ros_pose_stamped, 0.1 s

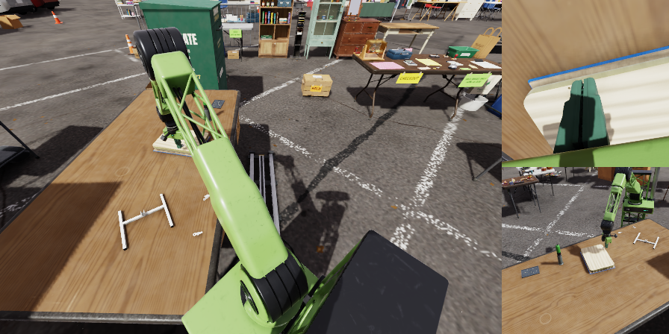R 939 -175 60, 0 0 -100, 83 56 0, 0. Base. Camera -1 138 790, 51 -49 -71, -70 -72 0
pose: {position: {x: 0.9386, y: -0.1748, z: 0.0599}, orientation: {x: -0.469, y: -0.883, z: 0.003, w: 0.000}}
gripper: {position: 0.0003}
base: {forward: 0.0000, left: 0.0000, turn_left: 0.000}

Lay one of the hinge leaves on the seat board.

pose: {position: {x: 0.9315, y: -0.1775, z: 0.0533}, orientation: {x: -0.471, y: -0.882, z: 0.003, w: 0.000}}
